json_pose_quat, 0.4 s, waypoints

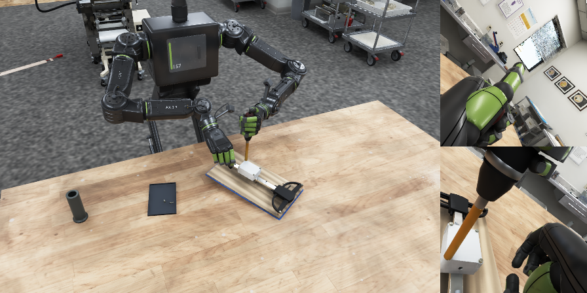R 559 -9 93, 29 9 -95, 95 7 29, 1, tips 17 35 106, 18 59 108, 6 43 74, -10 41 65, -21 39 59. L 538 13 267, -1 -99 11, -99 -1 -11, 0, tips 67 -94 79, 21 -37 74, 5 -30 64, -11 -29 63, -28 -43 74. Base. Camera 1402 -387 907, -73 30 -62, 38 93 1
{"right": {"position": [0.559, -0.009, 0.093], "rotation": [0.077, 0.670, 0.727, 0.130], "gripper": 0.001, "thumb": [0.017, 0.035, 0.106], "index": [0.018, 0.059, 0.108], "middle": [0.006, 0.043, 0.074], "ring": [-0.010, 0.041, 0.065], "little": [-0.021, 0.039, 0.059]}, "left": {"position": [0.538, 0.013, 0.267], "rotation": [0.497, 0.444, -0.500, 0.554], "gripper": 0.000, "thumb": [0.067, -0.094, 0.079], "index": [0.021, -0.037, 0.074], "middle": [0.005, -0.030, 0.064], "ring": [-0.011, -0.029, 0.063], "little": [-0.028, -0.043, 0.074]}, "base": [0.000, 0.000, 0.000]}

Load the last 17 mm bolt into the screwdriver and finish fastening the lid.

{"right": {"thumb": [0.018, 0.035, 0.106], "index": [0.018, 0.058, 0.108]}, "left": {"position": [0.537, 0.010, 0.264], "rotation": [0.495, 0.445, -0.502, 0.551], "thumb": [0.064, -0.096, 0.080], "index": [0.022, -0.038, 0.071], "middle": [0.005, -0.032, 0.059], "ring": [-0.012, -0.031, 0.060], "little": [-0.029, -0.043, 0.072]}}
